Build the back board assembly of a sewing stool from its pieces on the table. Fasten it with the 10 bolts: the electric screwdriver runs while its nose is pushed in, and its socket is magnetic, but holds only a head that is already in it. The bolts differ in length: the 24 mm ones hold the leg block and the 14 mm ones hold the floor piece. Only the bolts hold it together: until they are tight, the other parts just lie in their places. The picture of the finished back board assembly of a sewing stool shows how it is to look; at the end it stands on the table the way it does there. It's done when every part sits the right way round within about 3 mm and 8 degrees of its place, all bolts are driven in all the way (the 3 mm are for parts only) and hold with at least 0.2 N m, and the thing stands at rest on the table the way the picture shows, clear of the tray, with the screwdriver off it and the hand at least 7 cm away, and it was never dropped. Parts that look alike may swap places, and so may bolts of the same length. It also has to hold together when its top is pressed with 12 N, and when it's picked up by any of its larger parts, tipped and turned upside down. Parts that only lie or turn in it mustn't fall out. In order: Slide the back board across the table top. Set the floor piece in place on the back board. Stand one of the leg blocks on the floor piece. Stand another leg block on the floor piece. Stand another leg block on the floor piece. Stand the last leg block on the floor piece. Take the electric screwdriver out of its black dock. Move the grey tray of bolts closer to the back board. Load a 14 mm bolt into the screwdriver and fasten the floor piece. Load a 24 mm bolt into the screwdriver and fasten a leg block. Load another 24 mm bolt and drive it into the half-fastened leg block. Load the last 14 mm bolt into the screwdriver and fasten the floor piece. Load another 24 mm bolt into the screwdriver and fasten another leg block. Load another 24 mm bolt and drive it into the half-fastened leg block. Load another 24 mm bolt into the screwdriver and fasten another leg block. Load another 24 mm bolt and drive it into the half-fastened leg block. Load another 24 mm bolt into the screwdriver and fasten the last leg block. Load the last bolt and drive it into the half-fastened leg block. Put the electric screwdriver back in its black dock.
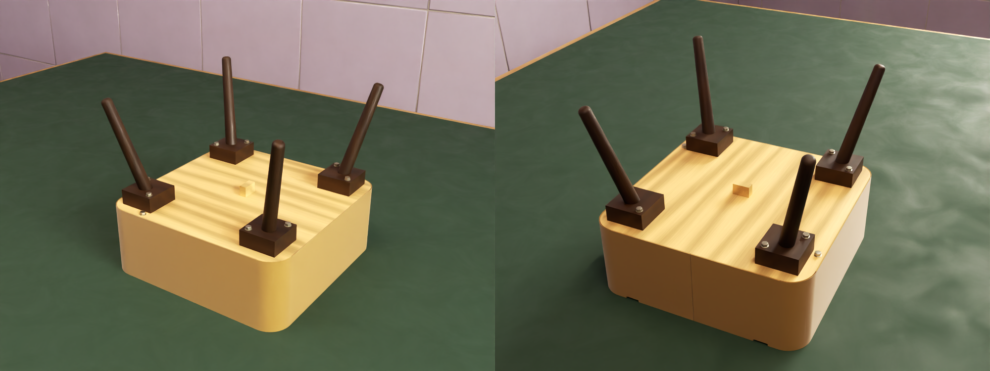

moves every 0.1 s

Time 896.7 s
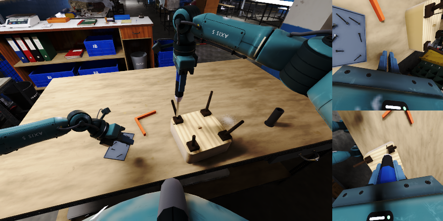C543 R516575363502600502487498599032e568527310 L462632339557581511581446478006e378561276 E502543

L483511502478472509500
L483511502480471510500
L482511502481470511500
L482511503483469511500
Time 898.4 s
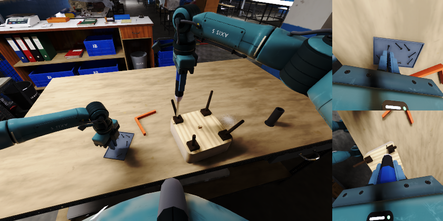C543 R516574363502600502487498599032e568527310 L436644332504600500527499596006e387562288 E502543

hold
hold
hold
hold
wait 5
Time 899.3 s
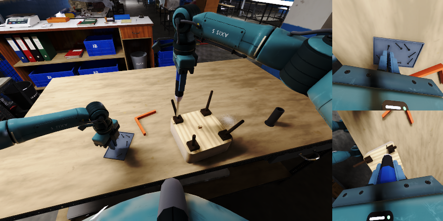C543 R516574363502600502487498599032e568527310 L436643332504600500527499596006e387562288 E502543

hold
hold
hold
hold
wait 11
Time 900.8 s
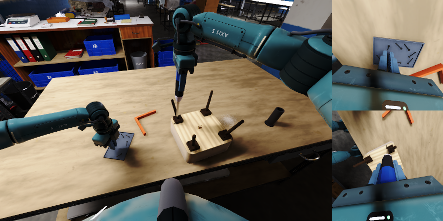C543 R516574363502600502487498599032e568527310 L436643332504600500527499596006e387562288 E502543

hold
hold
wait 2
R500499500 L499503500
R500501500 L497508500499499500500
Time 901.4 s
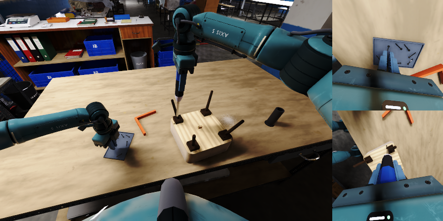C543 R516574364502600502487498599032e567527310 L436644332504600500527499596006e387562288 E502543

R499502500 L497510500
R500502500 L498510500
R500501499 L500508500
R500501499 L501506500
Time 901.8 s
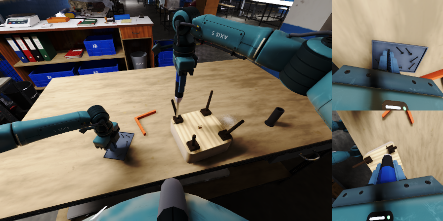C543 R516575363502600502487498599032e568528310 L436648332504600499527500596006e388563288 E502543

R500501500 L501504500
L500504500
L500503500
hold
hold
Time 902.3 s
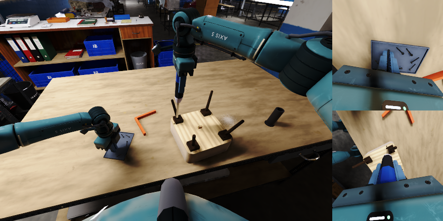C543 R516576364502600502487498599032e568528310 L436650333504600499527500596006e388564288 E502543

hold
hold
hold
hold
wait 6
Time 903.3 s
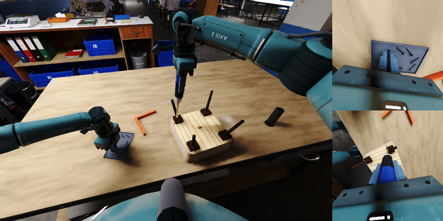C543 R516576363502600502487498599032e568528310 L436650333504600499527500596006e388564288 E502543

hold
hold
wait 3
R500500500 L500501499500500500497
R500502499
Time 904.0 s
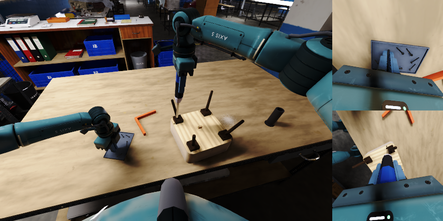C543 R516576363502600502487498599032e568528310 L436650332504600499527500596003e388564288 E502543

R500503499
R500502499
hold
hold
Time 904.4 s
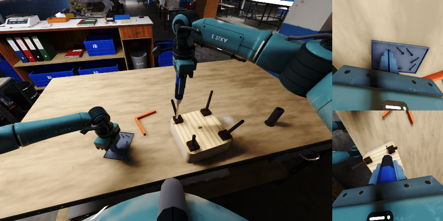C543 R516577363502600502487498599032e568529310 L436650332503600499527500596002e388564288 E502543

hold
hold
hold
R500499500
hold
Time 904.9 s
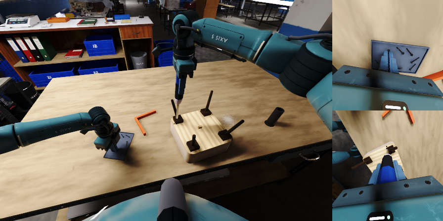C543 R516577363502600502487498599032e568529310 L436650332503600499527500596002e388564288 E502543

hold
hold
R500501500
R500506500
R500510500
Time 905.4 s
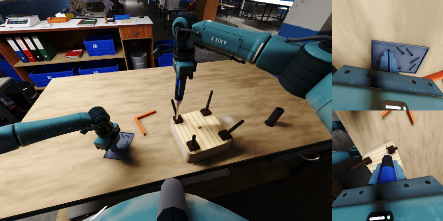C543 R516579363502600502487498599032e568530310 L436650332503600499527500596002e388564288 E502543

R500510500
R500509500
R500510500
R500509500
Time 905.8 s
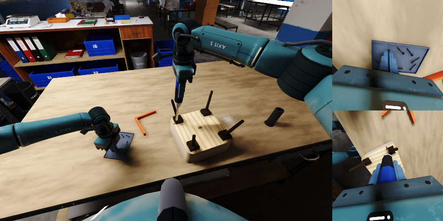C543 R516582364502600503487498599032e569531311 L436650332503600500527500596002e388564289 E502543

L500501501
hold
R500506500
hold
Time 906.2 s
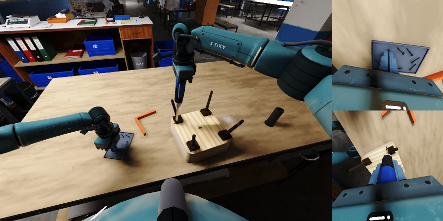C543 R516582364502600503487498599032e569531311 L436650333503600499527500596002e388564289 E502543

R500506500
R500506500499500500500
hold
R500506500
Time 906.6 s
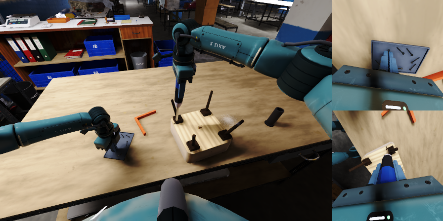C543 R516582364502600503487498599032e568531311 L436650333503600499527500596002e388564289 E502543

R500507500
hold
R500506500
hold
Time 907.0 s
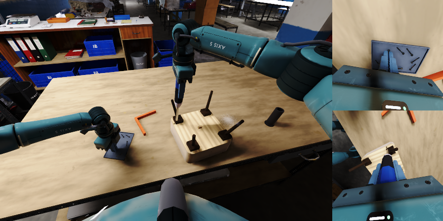C543 R516582364502600503487498599032e568531311 L436650333503600499527500596002e388564289 E502543

R500506500
hold
R500507500
hold
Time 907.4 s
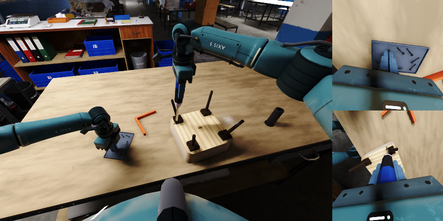C543 R516582364502600502487498599032e568531311 L436650333503600499527500596002e388564289 E502543

hold
hold
hold
hold
